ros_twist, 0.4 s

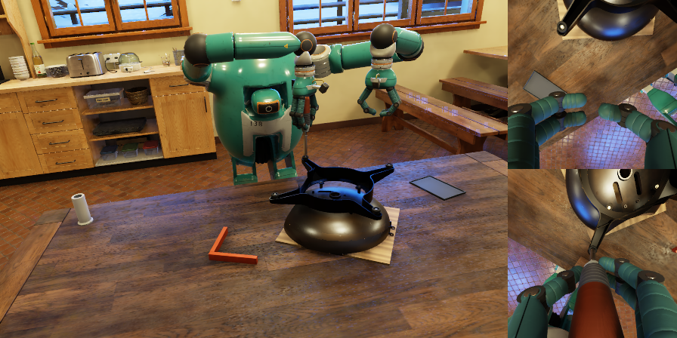R 416 72 265, 1 0 -100, 59 -80 1, 19, tips 0 -19 146, 12 16 146, -12 18 147. L 438 300 268, -1 0 -100, -64 -77 1, 13, tips 0 15 129, 12 -15 131, -12 -14 130. Base. Camera 1477 -237 614, -91 11 -41, 16 98 -8

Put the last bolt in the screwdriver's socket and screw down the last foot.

right_twist: {linear: {x: -0.001, y: 0.001, z: -0.006}, angular: {x: 0.00, y: 0.00, z: 0.00}}
right_gripper: {position: 0.003}
right_thumb: {thumb_x: 0.000, thumb_y: 0.000, thumb_z: 0.000}
right_index: {index_x: 0.000, index_y: 0.002, index_z: 0.001}
right_middle: {middle_x: 0.000, middle_y: 0.000, middle_z: 0.000}
left_twist: {linear: {x: 0.000, y: 0.000, z: 0.000}, angular: {x: 0.00, y: 0.00, z: 0.00}}
left_gripper: {position: 0.013}
left_thumb: {thumb_x: 0.000, thumb_y: 0.000, thumb_z: 0.000}
left_index: {index_x: 0.000, index_y: 0.000, index_z: 0.000}
left_middle: {middle_x: 0.000, middle_y: 0.000, middle_z: 0.000}
cmd_vel: {linear: {x: 0.000, y: 0.000}, angular: {z: 0.000}}
